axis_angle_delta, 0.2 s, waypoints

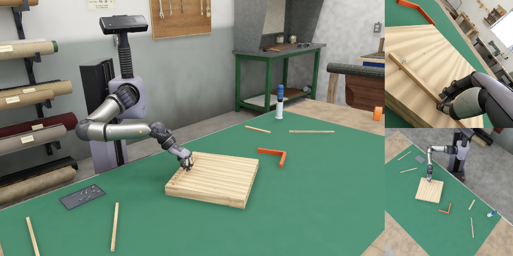R 407 -439 51, 11 5 -99, 95 -31 8, 1, tips 13 31 104, 20 44 105, 6 44 105, -8 34 53. Base. Camera 589 -1514 654, -13 92 -37, 99 12 -4

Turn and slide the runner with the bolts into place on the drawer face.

position: -0.1 -0.2 -0.1; rotation: 0.02 -0.01 1.00 2.9; gripper: 0.0; thumb: 0.1 0.1 0.0; index: 0.0 -0.1 -0.1; middle: 0.0 -0.1 -0.1; ring: 0.0 0.0 -0.1
base: 0.0 0.0 0.0
